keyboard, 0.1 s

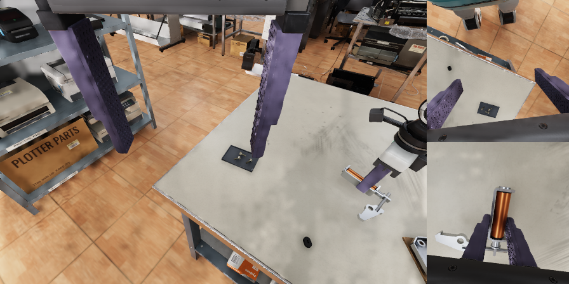R 415 477 321, -1 100 7, 79 -3 61, 27. L -25 149 154, 0 100 0, -100 0 4, 128. Base. Camera 1316, 0 70 71, 100 0 0

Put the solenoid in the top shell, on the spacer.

R> d4 r1 s7 e4 j1 x27
